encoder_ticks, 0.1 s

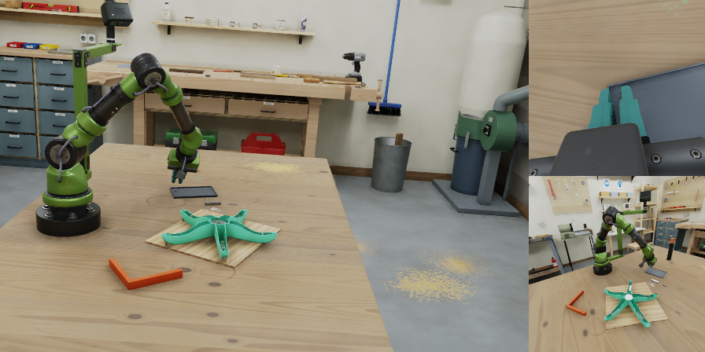R joints 1 40 45 116 12 34 -95, 246 335 49, -28 54 -80, 95 27 -15, 12. Camera 527 -1404 626, 1 95 -30, 100 2 7
2062,2505,2558,3366,2180,2439,971,12

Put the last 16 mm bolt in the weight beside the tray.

2077,2536,2570,3372,2192,2408,953,12
